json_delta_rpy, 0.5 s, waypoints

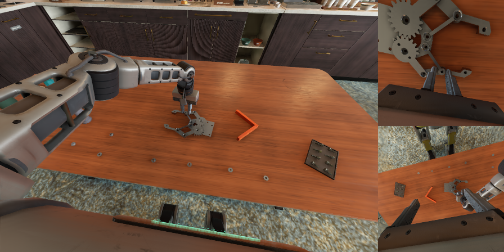R 337 -52 1238, -1 0 -100, 0 100 0, 110. L 563 87 791, 0 0 -100, 18 98 0, 23. Base. Head 8 52. Camera 114 10 1250, 61 8 -79, 14 -99 0

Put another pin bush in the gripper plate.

{"right": {"position": {"x": -0.1, "y": -0.3, "z": -0.1}, "rotation": {"roll": -0.1, "pitch": -0.7, "yaw": -0.3}}, "left": {"position": {"x": -30.7, "y": 36.0, "z": 44.2}, "rotation": {"roll": 0.2, "pitch": 0.0, "yaw": 0.4}}, "base": {"forward": -0.1, "left": 0.0, "turn_left": 0.0}, "head": {"pan": 0.0, "tilt": -0.1}}
